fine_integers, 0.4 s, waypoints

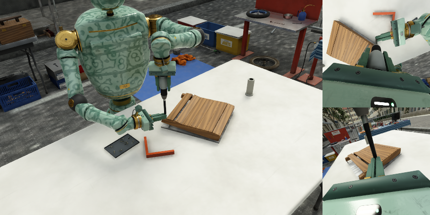R 520 81 139, -1 99 -12, 100 1 0, 2. L 520 90 292, 0 0 -100, -50 -87 0, 36. Base. Camera 1468 -292 893, -77 30 -57, 40 92 -6
51995,8087,13950,-12912,-12983,-11477,210,52025,9016,29168,-30342,8111,2,3602,0,0,0

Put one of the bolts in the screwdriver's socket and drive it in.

51997,8132,14087,-12835,-13035,-11545,0,52046,8941,29621,-30306,8149,-1,2632,0,0,0
